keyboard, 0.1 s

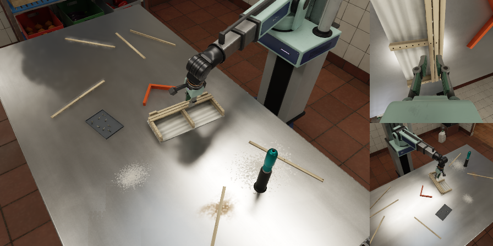R 20 906 925, -13 96 23, -44 -27 86, 22. Base. Camera 987, 0 75 66, 100 0 0

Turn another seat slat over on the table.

> d18 f2 s11 k1 e5 z4
